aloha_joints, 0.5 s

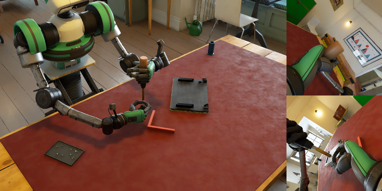R joints 46 7 -34 58 119 -59 0, 550 100 878, -49 87 9, 87 50 -5, 0, tips 18 39 106, 19 51 108, 6 44 70, -10 41 62, -22 40 57. L joints 38 12 -5 95 97 -72 35, 526 36 1058, -41 -91 5, -91 41 0, 0, tips 14 -45 122, 24 -44 124, 5 -46 123, -9 -34 67, -21 -35 66. Torso joints 207. Base. Camera 1409 -653 1720, -62 54 -58, 66 75 0
[0.661, 0.218, -0.081, 1.666, 1.695, -1.265, 0.605, 0.00, 0.014, -0.045, 0.122, 0.024, -0.044, 0.124, 0.005, -0.046, 0.123, -0.009, -0.034, 0.067, -0.021, -0.035, 0.066, 0.803, 0.124, -0.597, 1.004, 2.080, -1.033, -0.003, 0.00, 0.018, 0.039, 0.106, 0.019, 0.051, 0.108, 0.006, 0.044, 0.070, -0.010, 0.041, 0.062, -0.022, 0.040, 0.057, 0.207, 0.000, 0.000, 0.000]

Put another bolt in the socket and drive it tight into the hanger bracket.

[0.663, 0.221, -0.083, 1.669, 1.692, -1.265, 0.607, 0.00, 0.017, -0.065, 0.112, 0.016, -0.028, 0.115, 0.005, -0.035, 0.116, -0.009, -0.037, 0.061, -0.021, -0.039, 0.059, 0.801, 0.127, -0.598, 1.018, 2.078, -1.029, 0.007, 0.00, 0.017, 0.041, 0.105, 0.019, 0.051, 0.108, 0.006, 0.044, 0.070, -0.010, 0.041, 0.062, -0.021, 0.040, 0.057, 0.207, 0.000, 0.000, 0.000]
